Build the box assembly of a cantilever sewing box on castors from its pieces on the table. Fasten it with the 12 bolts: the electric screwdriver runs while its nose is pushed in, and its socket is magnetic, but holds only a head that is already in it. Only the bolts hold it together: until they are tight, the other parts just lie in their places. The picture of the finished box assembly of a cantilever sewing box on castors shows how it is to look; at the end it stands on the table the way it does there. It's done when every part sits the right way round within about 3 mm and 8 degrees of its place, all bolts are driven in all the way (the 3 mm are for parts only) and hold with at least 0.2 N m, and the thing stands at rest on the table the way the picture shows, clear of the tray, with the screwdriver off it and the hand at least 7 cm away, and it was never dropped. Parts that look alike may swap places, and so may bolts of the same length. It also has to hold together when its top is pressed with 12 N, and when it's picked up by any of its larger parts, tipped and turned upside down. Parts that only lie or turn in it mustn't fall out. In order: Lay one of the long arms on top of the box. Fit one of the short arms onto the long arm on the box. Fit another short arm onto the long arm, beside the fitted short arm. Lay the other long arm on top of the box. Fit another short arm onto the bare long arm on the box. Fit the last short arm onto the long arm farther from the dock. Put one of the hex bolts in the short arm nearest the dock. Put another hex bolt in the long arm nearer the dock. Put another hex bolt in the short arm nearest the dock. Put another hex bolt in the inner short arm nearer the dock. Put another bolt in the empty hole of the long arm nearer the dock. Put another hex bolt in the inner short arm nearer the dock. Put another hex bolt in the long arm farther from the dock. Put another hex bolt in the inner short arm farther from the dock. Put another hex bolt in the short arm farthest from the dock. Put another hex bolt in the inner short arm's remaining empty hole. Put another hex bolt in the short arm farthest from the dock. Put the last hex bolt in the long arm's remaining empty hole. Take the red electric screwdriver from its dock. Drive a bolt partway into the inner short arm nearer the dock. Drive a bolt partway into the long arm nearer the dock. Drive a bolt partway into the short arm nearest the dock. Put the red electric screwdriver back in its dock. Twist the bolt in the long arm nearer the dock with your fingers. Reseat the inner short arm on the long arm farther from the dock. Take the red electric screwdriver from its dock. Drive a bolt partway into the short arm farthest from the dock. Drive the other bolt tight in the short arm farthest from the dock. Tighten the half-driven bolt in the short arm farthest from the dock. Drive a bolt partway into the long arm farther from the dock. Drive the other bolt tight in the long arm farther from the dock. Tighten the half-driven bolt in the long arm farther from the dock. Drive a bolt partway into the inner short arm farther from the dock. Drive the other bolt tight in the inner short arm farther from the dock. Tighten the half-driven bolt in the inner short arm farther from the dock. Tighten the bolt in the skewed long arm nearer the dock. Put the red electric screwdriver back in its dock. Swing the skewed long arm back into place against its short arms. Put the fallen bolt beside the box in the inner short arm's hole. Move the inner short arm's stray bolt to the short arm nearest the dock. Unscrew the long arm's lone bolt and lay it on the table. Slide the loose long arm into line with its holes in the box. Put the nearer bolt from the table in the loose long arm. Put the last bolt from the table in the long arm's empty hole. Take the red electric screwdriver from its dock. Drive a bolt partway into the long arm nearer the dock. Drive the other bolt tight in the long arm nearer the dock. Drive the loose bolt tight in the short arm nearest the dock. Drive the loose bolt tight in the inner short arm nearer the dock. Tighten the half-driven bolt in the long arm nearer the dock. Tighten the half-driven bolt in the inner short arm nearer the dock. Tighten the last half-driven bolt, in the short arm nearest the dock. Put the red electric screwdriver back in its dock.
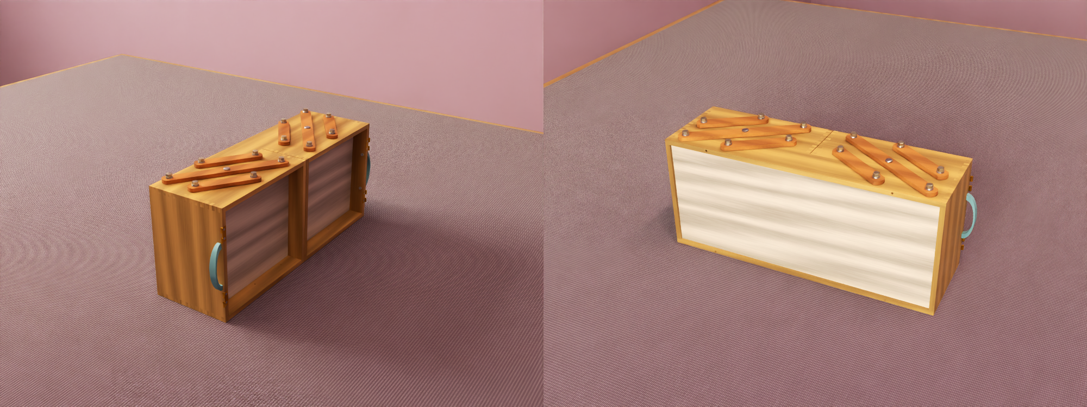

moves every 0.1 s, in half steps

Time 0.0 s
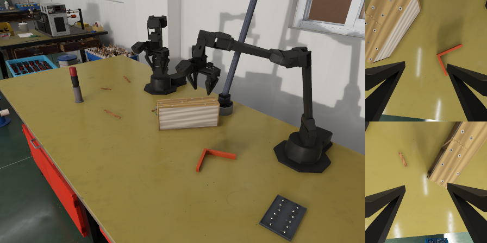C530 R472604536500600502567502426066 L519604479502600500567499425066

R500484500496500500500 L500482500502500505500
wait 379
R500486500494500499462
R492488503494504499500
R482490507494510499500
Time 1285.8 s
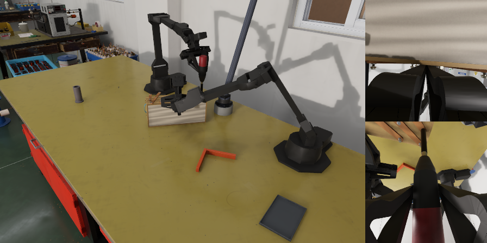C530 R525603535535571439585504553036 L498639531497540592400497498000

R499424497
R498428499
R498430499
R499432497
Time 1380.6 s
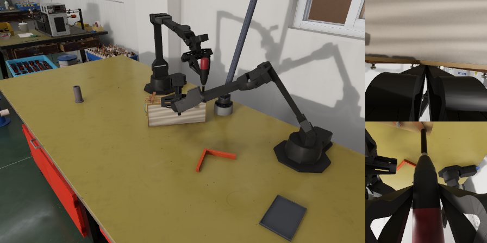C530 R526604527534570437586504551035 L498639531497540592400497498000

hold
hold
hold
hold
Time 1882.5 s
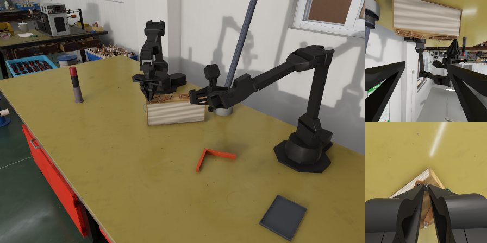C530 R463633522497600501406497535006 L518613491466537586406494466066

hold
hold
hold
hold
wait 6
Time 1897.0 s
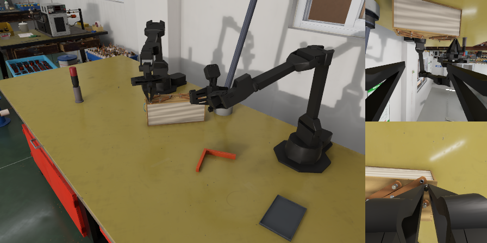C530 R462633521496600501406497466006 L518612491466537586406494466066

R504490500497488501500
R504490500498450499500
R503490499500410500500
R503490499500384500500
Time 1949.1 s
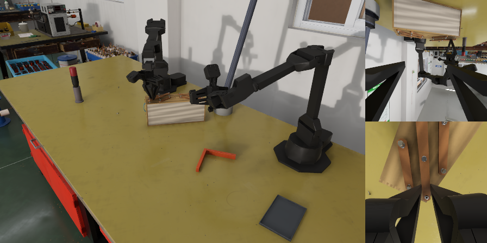C530 R465633524498600499573501431012 L518612491466537586406494466066

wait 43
R497476497
R496482498494500499500
R496488498496500500500
R496494498
R496496498498502499500
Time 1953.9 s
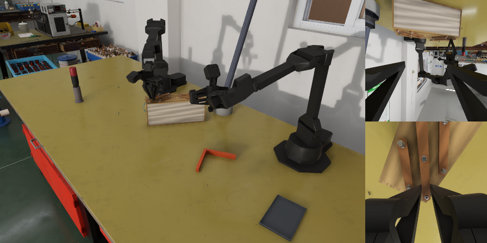C530 R465633524498600498573500431012 L518612491466537586406494466066

R496498498
R495500498
R495500498
R495500498
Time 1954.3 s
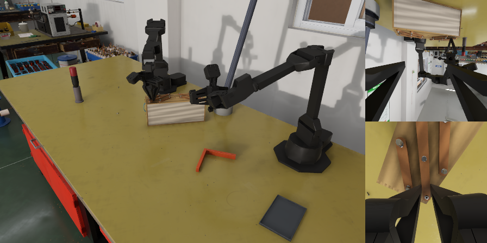C530 R465634524498600499573500431012 L518612491466537586406494466066

R495498498
R495498498
hold
hold
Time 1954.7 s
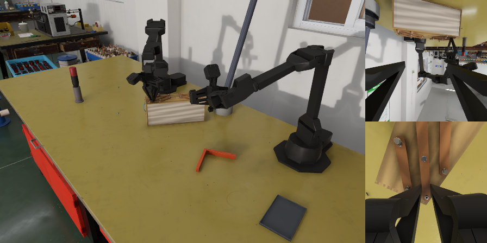C530 R465635524498600499573500431012 L518612491466537586406494466066

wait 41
R494492499497500501500
hold
hold
hold
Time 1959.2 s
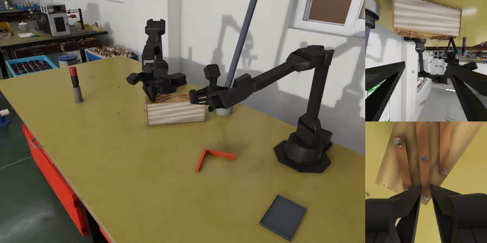C530 R465635524498600499573500431012 L518612491466537586406494466066

hold
hold
hold
hold
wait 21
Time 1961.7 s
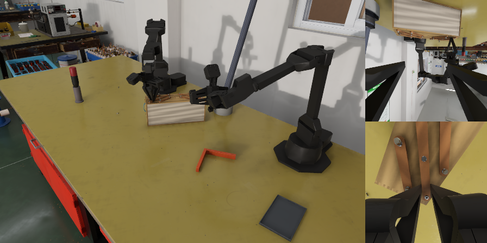C530 R465635524498600499573500431012 L518612491466537586406494466066

hold
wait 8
R494492499497500501515
R494492499497500501506
hold
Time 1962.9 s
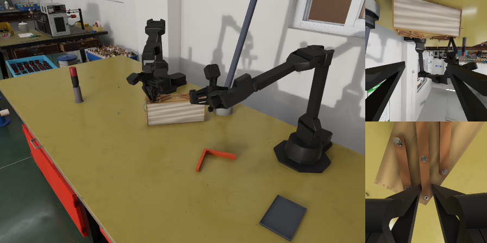C530 R464635524498600499573500431018 L518612491466537586406494466066

hold
R496488500
R495478496494502499500
R496464494492502499500
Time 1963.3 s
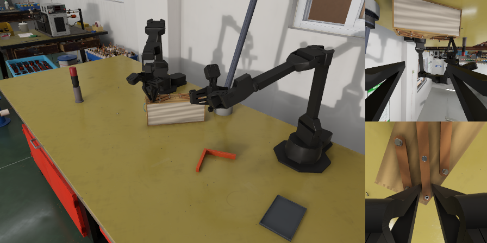C530 R464635524498600499573501431018 L518612491466537586406494466066

R496454494
R497442492489502500500
R495430491
R494424493
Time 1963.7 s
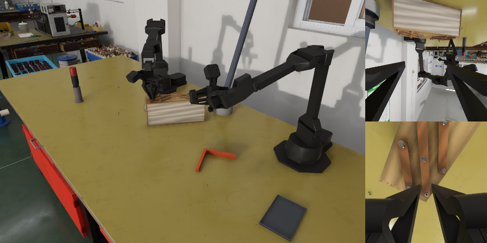C530 R465632524498600499572500431018 L518612491466537586406494466066

R487422499
R480428506493500501493
R465438515496496500500
R447452525498494499500
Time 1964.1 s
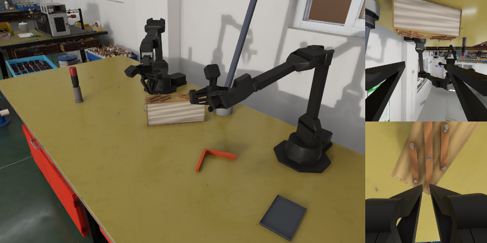C530 R462626526498600500574501432011 L518612491466537586406494466066

R426474533501492498500
R410498539505492498500
R397522548510490498500
R391536552512490497500
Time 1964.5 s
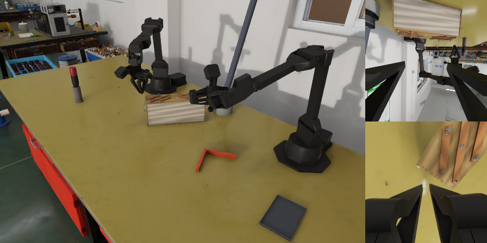C530 R449629532500600506578504437011 L518612491466537586406494466066

R391544552511490496500
R396552552511490496500
R400562552511488494500
R404564553510488491500
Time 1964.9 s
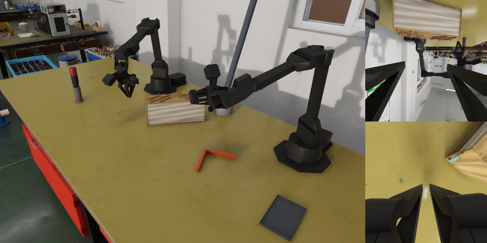C530 R433638540502599513582506444011 L518612491466537586406494466066

R406568554509490491500
R407568552508492492500
R419570545505492494500
R433566533505492494500
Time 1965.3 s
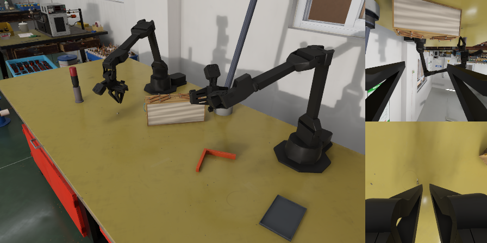C530 R419650548506598519586504449011 L518612491466537586406494466066

R453560523
R467548514502496496500
R482534505
R490522502
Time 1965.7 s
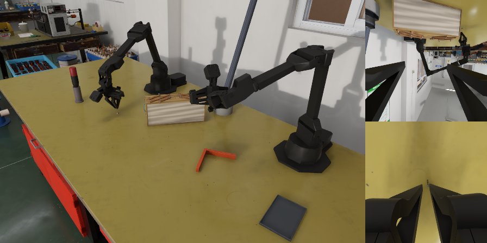C530 R415658550508598521587503451011 L518612491466537586406494466066

R494510499
hold
hold
hold
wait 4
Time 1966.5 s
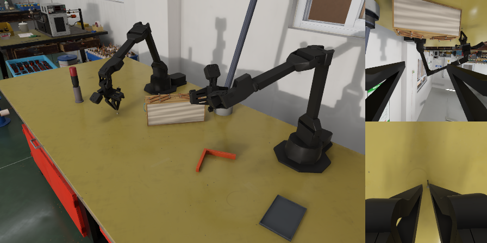C530 R415660550508597521587503451011 L518612491466537586406494466066

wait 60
R496494498
R500498496497496501500
R502504495
R506512492497494501500
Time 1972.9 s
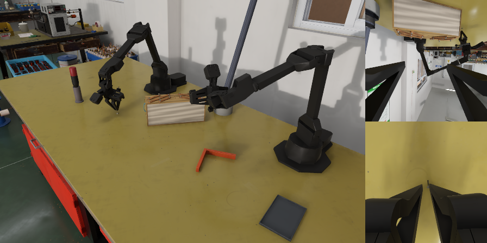C530 R415661550508598521587503451011 L518612491466537586406494466066

R507518490497494501500
R507520490
R506516492499494502500
R503510493
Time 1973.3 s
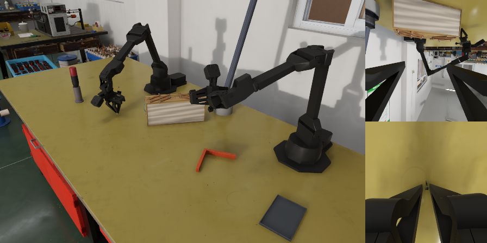C530 R415664550508598520588503452011 L518612491466537586406494466066

hold
R502498495
R502498495497496501496
hold
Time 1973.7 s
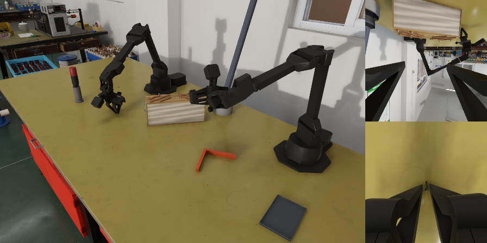C530 R415665550507598521588503453010 L518612491466537586406494466066

hold
R505498494498498499500
hold
R505498494498498499497
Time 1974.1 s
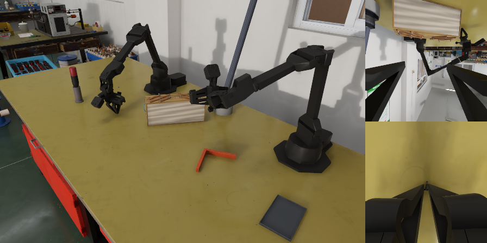C530 R415665550507598521588503453006 L518612491466537586406494466066

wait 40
R501488492496498500500
R497472488494498504500
R496458485492498503500
R497444483
R499430478487492499500
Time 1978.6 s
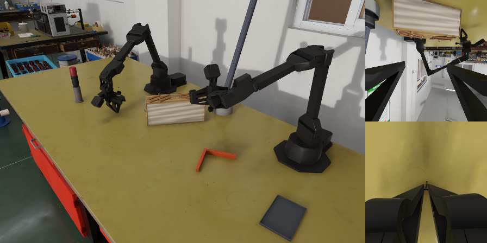C530 R415663550508597521589503454006 L518612491466537586406494466066

R506420476484486493500
R519414473479476484500
R528408471476468476500
R540402465468458468500
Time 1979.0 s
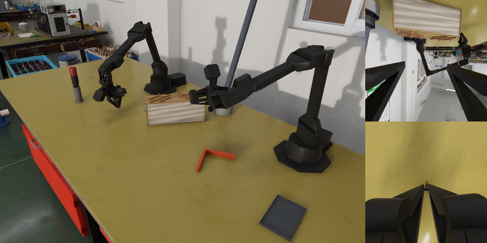C530 R420655547517597516594489468006 L518612491466537586406494466066

R550400461462450461500
R561398457457444459500
R566400455451442458500
R571404455446442459500
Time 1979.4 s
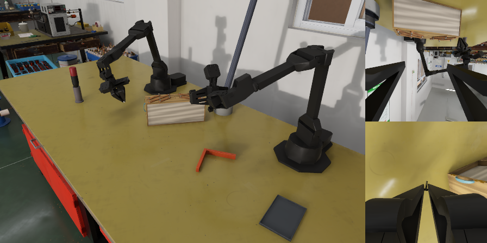C530 R430644542537593506593463503006 L518612491466537586406494466066

R573408454444442460500
R575414455438444462500
R579418456436444463500
R581422455432446465500
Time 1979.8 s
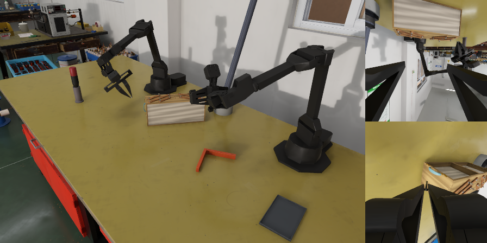C530 R441635536558582495574450544006 L518612491466537586406494466066

R580426457430448466500
R580432457427452467500
R577440460424456468500
R574446461423460470500
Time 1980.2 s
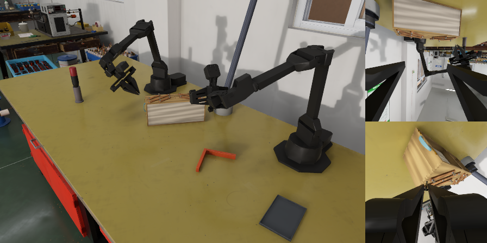C530 R453628529574565485549463579006 L518612491466537586406494466066

R572450462425464471500
R566458466430468475500
R557470471437474479500
R547484477449480482500
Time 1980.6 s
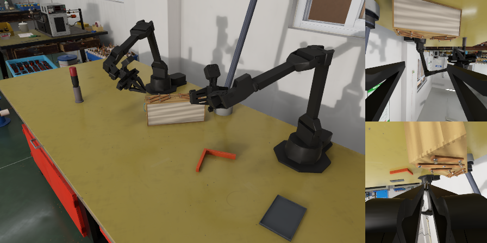C530 R462623525585548477530492595006 L518612491466537586406494466066

R536494483463486486500
R525500489475492491500
R517504492485496493500
R511504496
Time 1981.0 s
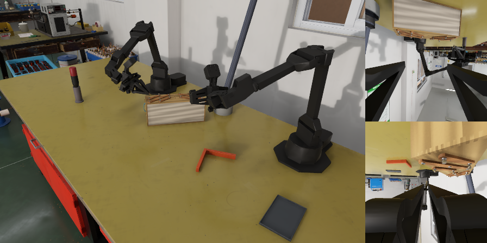C530 R465625523588541476526502597006 L518612491466537586406494466066

R508502497
hold
hold
hold
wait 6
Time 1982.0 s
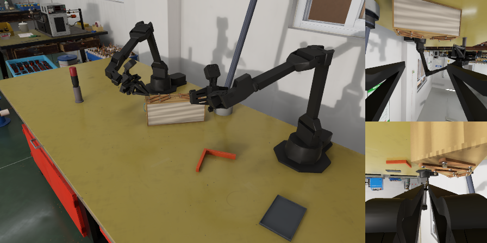C530 R465626523588540476525502597006 L518612491466537586406494466066

hold
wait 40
R504490495
R506490492496500500500
R505492489493500501500
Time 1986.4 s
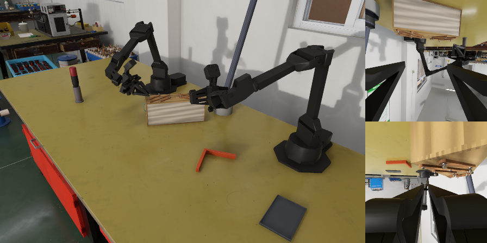C530 R465627523588540476526502597006 L518612491466537586406494466066

R505494489
R504498491
R507500494496498500500
R506498496
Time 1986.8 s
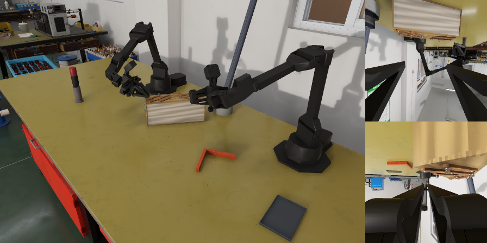C530 R465628522588541475526503597006 L518612491466537586406494466066

R508496497498498499500
hold
hold
hold
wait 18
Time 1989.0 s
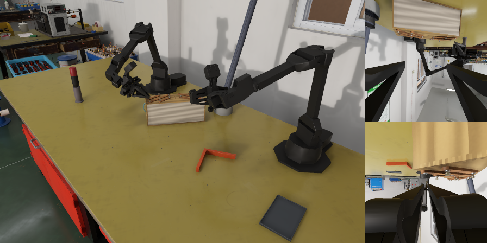C530 R465629522588540476526502597006 L518612491466537586406494466066

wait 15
R505488498
hold
hold
hold
hold
hold
hold
hold
hold
hold
hold
R503484497494500499500
R500478500488500501500
R498470499483500503500
R496466500478502505500
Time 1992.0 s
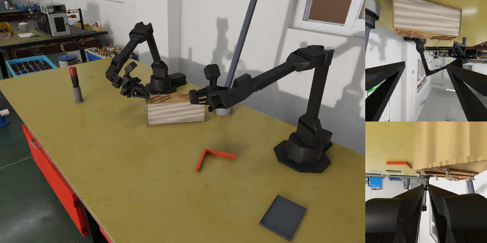C530 R465629522588540475525505597006 L518612491466537586406494466066

R494462499475502506500
R494468499478502505500
R495474498482502505500
hold
